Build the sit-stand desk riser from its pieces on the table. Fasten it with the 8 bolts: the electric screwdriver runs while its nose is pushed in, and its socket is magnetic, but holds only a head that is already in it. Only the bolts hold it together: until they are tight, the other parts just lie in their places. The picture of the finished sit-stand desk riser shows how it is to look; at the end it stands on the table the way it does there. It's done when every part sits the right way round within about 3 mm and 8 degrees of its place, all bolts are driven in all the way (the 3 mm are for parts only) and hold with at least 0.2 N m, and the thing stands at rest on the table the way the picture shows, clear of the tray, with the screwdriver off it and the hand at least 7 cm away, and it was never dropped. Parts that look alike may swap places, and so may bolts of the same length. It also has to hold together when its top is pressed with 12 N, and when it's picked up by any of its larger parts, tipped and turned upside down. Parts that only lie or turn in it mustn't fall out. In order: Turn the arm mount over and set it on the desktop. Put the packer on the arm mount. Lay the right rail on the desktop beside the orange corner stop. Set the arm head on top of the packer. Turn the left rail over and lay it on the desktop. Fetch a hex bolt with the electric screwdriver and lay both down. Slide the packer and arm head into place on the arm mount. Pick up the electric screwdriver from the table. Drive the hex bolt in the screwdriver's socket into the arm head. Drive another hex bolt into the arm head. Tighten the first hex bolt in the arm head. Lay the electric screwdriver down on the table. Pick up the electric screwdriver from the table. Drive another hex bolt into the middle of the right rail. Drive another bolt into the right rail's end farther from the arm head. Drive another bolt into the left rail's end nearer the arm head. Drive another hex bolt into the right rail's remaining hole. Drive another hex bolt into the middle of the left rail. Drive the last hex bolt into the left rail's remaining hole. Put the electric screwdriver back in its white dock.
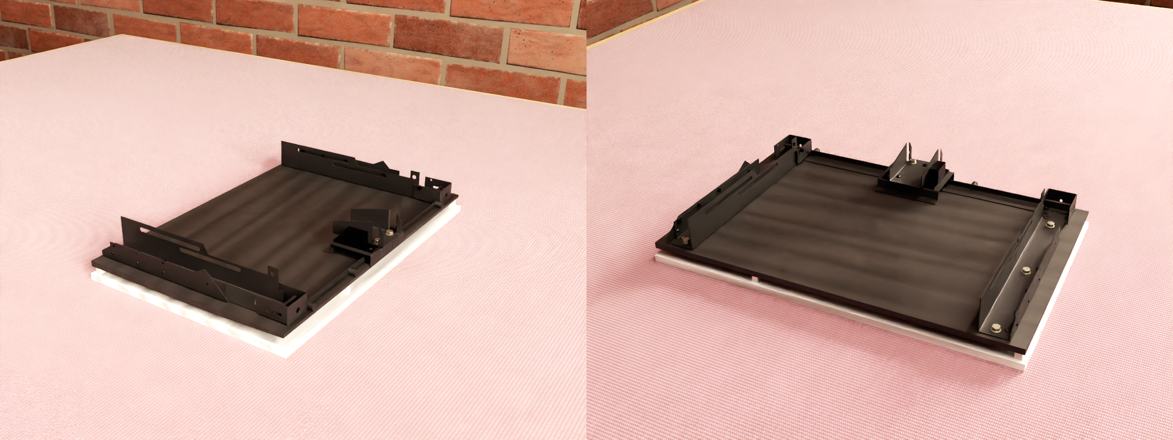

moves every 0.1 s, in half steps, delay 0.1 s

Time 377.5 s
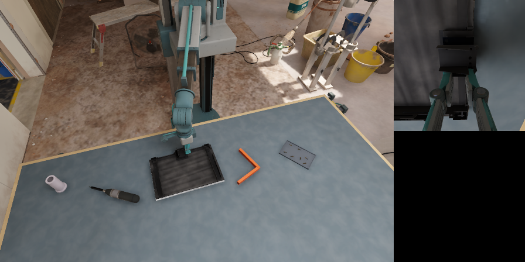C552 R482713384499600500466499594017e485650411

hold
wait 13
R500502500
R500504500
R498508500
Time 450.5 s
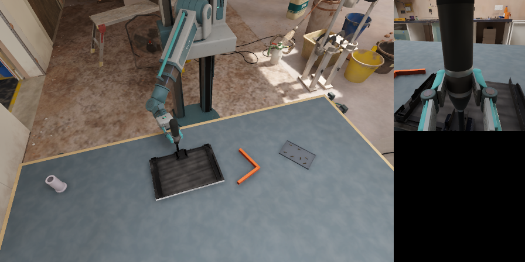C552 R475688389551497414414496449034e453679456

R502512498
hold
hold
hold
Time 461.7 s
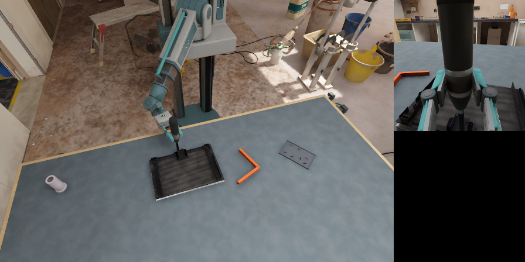C552 R476683388555498416416497445034e451675455

R530460486491502536500
R545484475487504552500
R554500468487502564500
R558512466486502571500
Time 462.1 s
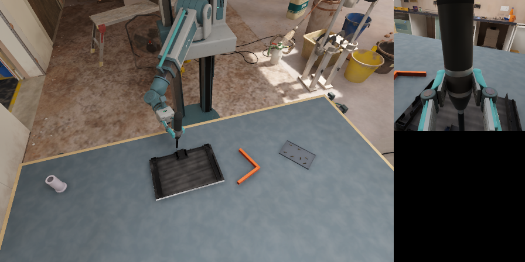C552 R480677387554504416418482446034e455666455

R558516466486498573500
R560518467486496575500
R560520469488494574500
R562518469488492574500
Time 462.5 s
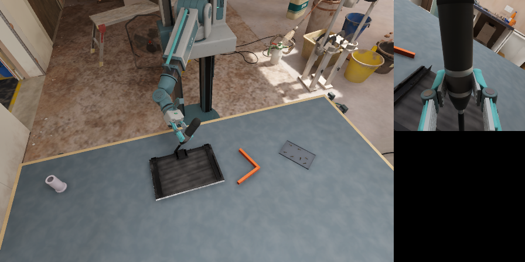C552 R490680381550518415432448449034e465661451

R564516467490488572500
R562516467492486572500
R560516467492482572500
R560514467494480572500
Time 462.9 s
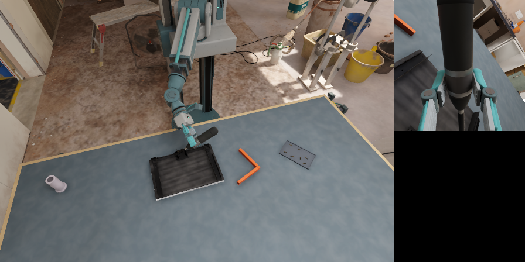C552 R500685376544533416461423449034e476657446

R562514467494478572500
R564512465496476571500
R564514465498474571500
R564514465500472569500
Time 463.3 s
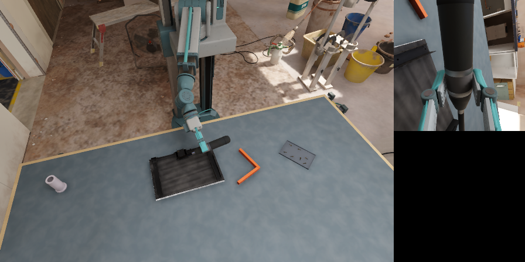C552 R509689371537547420500414450034e487653440

R562514465502470568500
R562516467501468566500
R560516469503464566500
R561518473505462564500
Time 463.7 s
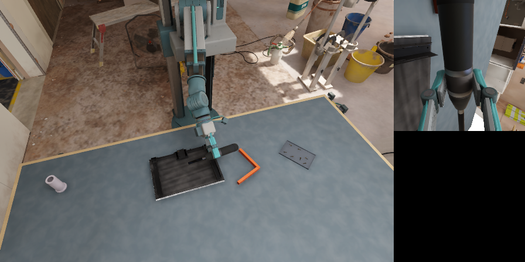C552 R518693366529560426540421453034e499650431

R559516477507460564500
R558516484509460561500
R555516492511458561500
R555516502511456561500
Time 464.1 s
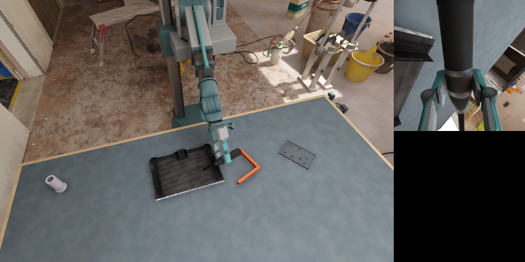C552 R527697362520573434577446464034e513647422

R554514511512454559500
R553514521514454557500
R555516531516452554500
R551516535518450554500
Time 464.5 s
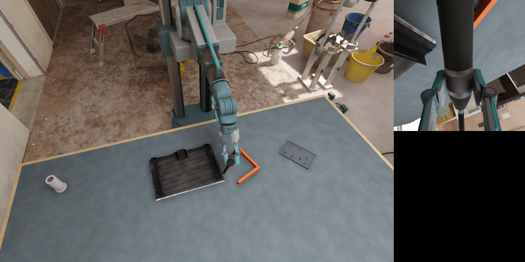C552 R533699363511581442594473481034e522646419

R550514537519450552500
R547514536523448549500
R548514538525446547500
R548514538527446547500
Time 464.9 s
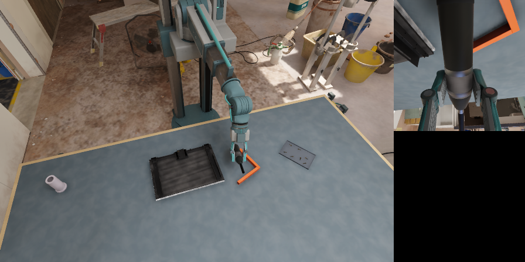C552 R539701369501588452600502507034e534645418

R548514542526444545500
R546516542528444542500
R544516542530444540500
R546514540532442538500
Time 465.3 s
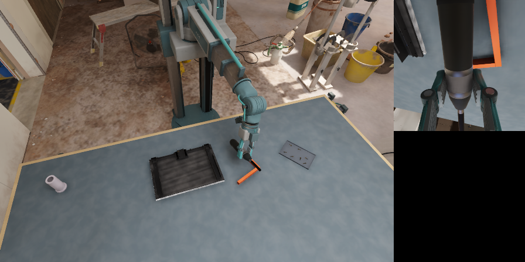C552 R546703374491593464590523538034e545645417

R546514540533442536500
R550512539535442533500
R550512539537442531500
R550512537538442529500
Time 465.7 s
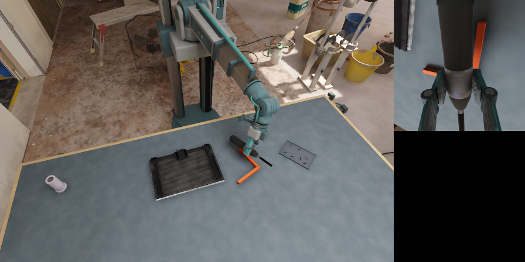C552 R553705380481595476567530567034e556646416

R547514536540442527500
R545514536542442524500
R543512536544442522500
R544514538543444518500
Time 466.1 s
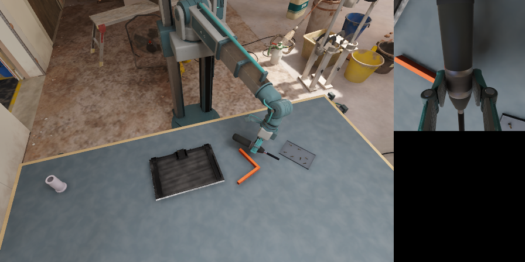C552 R560707384472595489538521590034e567648413

R542516537541448516500
R534524528532462512500
R520528515
R509524507508490503500
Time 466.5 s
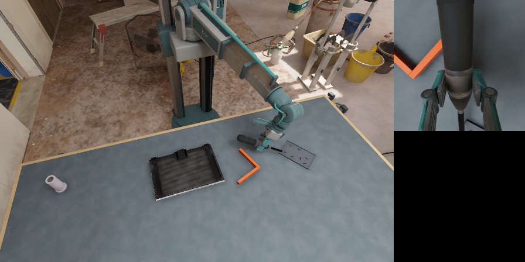C552 R567710389465594501509503600034e577651411

hold
R502504502
hold
hold
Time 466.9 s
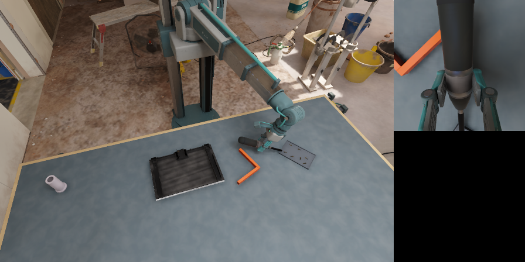C552 R568713390464593503505499600034e578655411

R500498500500500502500
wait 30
R502498500
R508502501500502500500
R514506502500504500500
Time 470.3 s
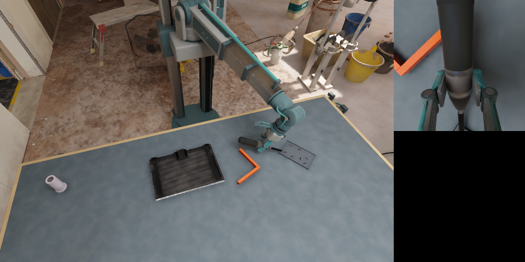C552 R568713389463593503505499600034e579655411

R519508503500506502500
R520508501
R520506501
R522504499
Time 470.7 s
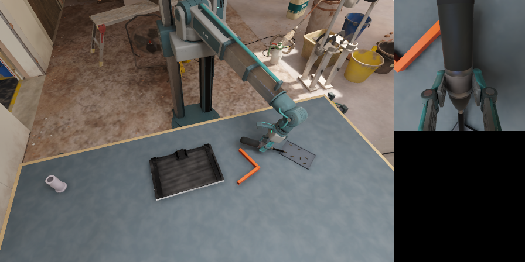C552 R571715390463593504507499600034e581656410

R528500498
R534498495
R540498494
R542498494
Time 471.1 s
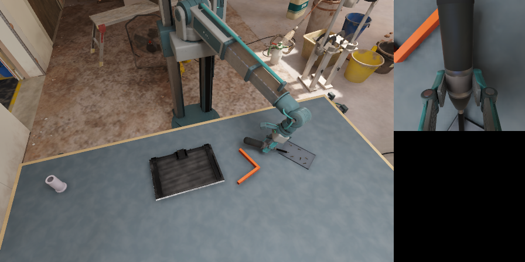C552 R576715389463593504507499600034e585657410

R539498492
R537498493
R537498493
R540498494
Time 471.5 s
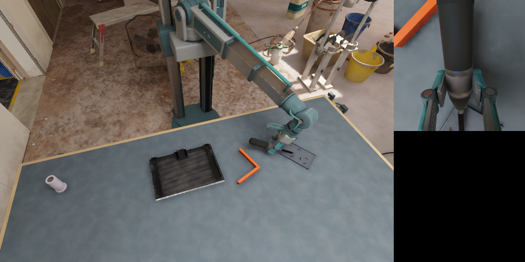C552 R582715388463593504507499600034e590657408

R540498494
R538500495
R538500495
R538500495
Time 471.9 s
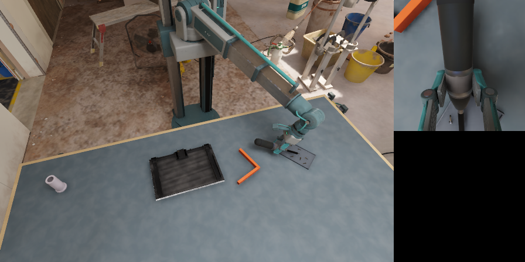C552 R588715387463593504507499600034e596657407

R538498497
R538498497
R538496497
R540496494
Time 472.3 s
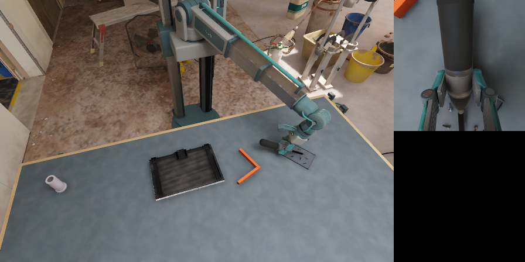C552 R594715387463593504507499600034e601657406

R542498494
R543500492
R542500494
R538500495
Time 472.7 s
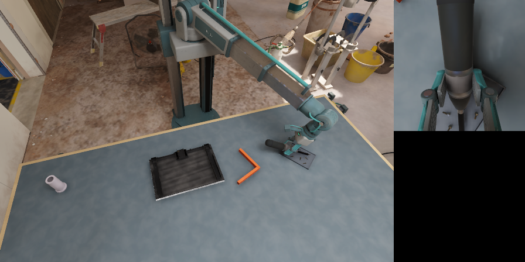C552 R600715386463593504508499600034e607657405

R530500496
hold
R510498497
hold
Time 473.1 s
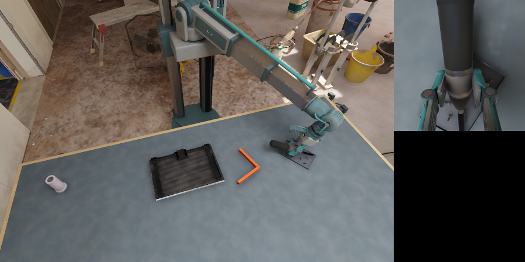C552 R605715385463593504507499600034e612657404

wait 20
R500500502
R503500504500502500500
R505502505500506498500
R506504513499514496500
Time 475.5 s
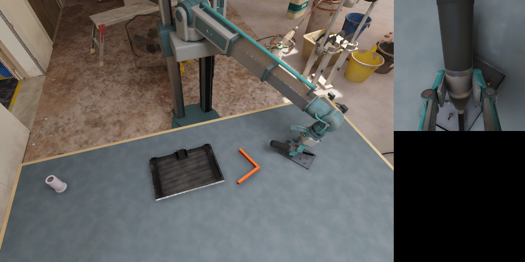C552 R605715385463593504508499600034e612657404

R510508525499526494500
R511510537497538490500
R512514545497546490500
R512512543506546487500
